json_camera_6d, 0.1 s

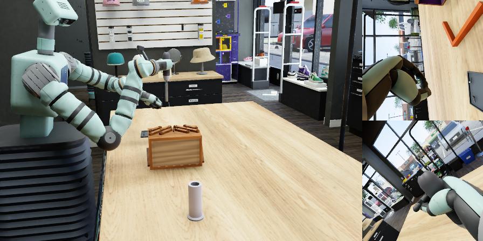R -62 -250 1501, 1 -25 97, 100 1 -1, 0, tips 11 46 98, 17 26 96, 5 35 64. L -109 -59 1710, 49 55 68, -83 4 56, 0, tips 15 -34 90, 16 -45 91, 6 -36 59. Base. Camera 543, -3 -96 -27
{"right": {"position": [-0.062, -0.250, 1.501], "rotation": [0.007, -0.969, -0.245, 1.000, 0.009, -0.010], "gripper": 0.000, "thumb": [0.011, 0.046, 0.098], "index": [0.017, 0.026, 0.096], "middle": [0.005, 0.035, 0.064]}, "left": {"position": [-0.109, -0.059, 1.710], "rotation": [-0.282, 0.835, -0.473, -0.825, 0.040, 0.564], "gripper": 0.000, "thumb": [0.015, -0.034, 0.090], "index": [0.016, -0.045, 0.091], "middle": [0.006, -0.036, 0.059]}, "base": [0.000, 0.000, 0.000]}

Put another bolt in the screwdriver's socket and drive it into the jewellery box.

{"right": {"position": [-0.082, -0.260, 1.541], "rotation": [0.013, -0.972, -0.233, 0.993, -0.015, 0.118], "gripper": 0.000, "thumb": [0.020, 0.059, 0.091], "index": [0.018, 0.018, 0.091], "middle": [0.005, 0.035, 0.061]}, "left": {"position": [-0.111, -0.064, 1.697], "rotation": [-0.269, 0.896, -0.353, -0.780, 0.012, 0.626], "gripper": 0.000, "thumb": [0.016, -0.035, 0.089], "index": [0.016, -0.044, 0.091], "middle": [0.006, -0.036, 0.059]}, "base": [0.000, 0.000, 0.000]}
